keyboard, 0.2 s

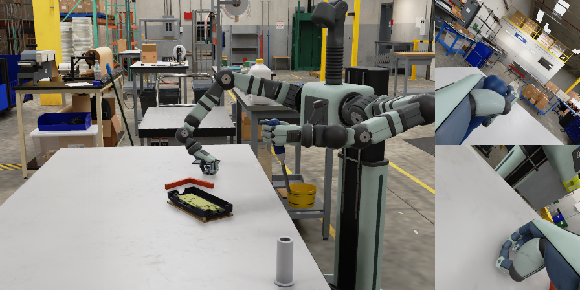R -33 592 2079, 8 100 -3, 93 -9 -35, 0, tips 14 32 90, 16 43 92, 6 36 62, -8 34 55. L 119 268 1424, -72 -1 69, 69 0 72, 0, tips 30 -54 86, 16 -29 65, 5 -27 63, -7 -23 59. Base. Camera 589, 0 22 98, 100 1 0

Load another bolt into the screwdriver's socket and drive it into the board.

R> thumb 1 1 -1 index 1 -1 -1 middle 0 0 -3 ring 0 0 -1
